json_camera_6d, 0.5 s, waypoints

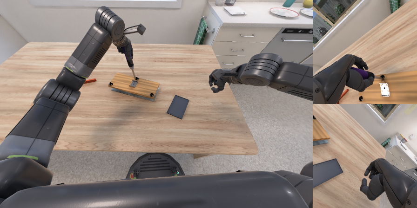R 272 -78 519, 0 54 84, -6 -84 54, 1, tips 17 35 106, 18 59 107, 6 43 74, -10 40 66, -21 39 60. L -145 -245 575, 1 57 82, 7 82 -57, 28, tips 26 -26 123, 24 -69 125, 5 -70 124, -11 -42 58, -22 -41 53. Base. Head -3 53. Camera 559, 0 -53 -85
{"right": {"position": [0.272, -0.078, 0.519], "rotation": [-0.998, 0.045, -0.034, -0.056, -0.842, 0.537], "gripper": 0.001, "thumb": [0.017, 0.035, 0.106], "index": [0.018, 0.059, 0.107], "middle": [0.006, 0.043, 0.074], "ring": [-0.010, 0.040, 0.066], "little": [-0.021, 0.039, 0.060]}, "left": {"position": [-0.145, -0.245, 0.575], "rotation": [0.998, -0.060, 0.034, 0.068, 0.816, -0.574], "gripper": 0.028, "thumb": [0.026, -0.026, 0.123], "index": [0.024, -0.069, 0.125], "middle": [0.005, -0.070, 0.124], "ring": [-0.011, -0.042, 0.058], "little": [-0.022, -0.041, 0.053]}, "base": [0.000, 0.000, 0.000], "head": [-0.059, 0.922]}

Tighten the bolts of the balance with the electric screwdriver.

{"right": {"position": [0.272, -0.078, 0.519], "rotation": [-0.998, 0.042, -0.038, -0.056, -0.841, 0.538], "gripper": 0.001, "thumb": [0.018, 0.035, 0.106], "index": [0.018, 0.059, 0.107], "middle": [0.006, 0.043, 0.073], "ring": [-0.010, 0.040, 0.065], "little": [-0.021, 0.039, 0.060]}, "left": {"position": [-0.146, -0.244, 0.578], "rotation": [0.998, -0.058, 0.035, 0.068, 0.814, -0.576], "gripper": 0.037, "thumb": [0.007, -0.018, 0.124], "index": [0.024, -0.071, 0.126], "middle": [0.006, -0.071, 0.126], "ring": [-0.010, -0.040, 0.071], "little": [-0.022, -0.040, 0.058]}, "base": [0.000, 0.000, 0.000], "head": [-0.059, 0.922]}
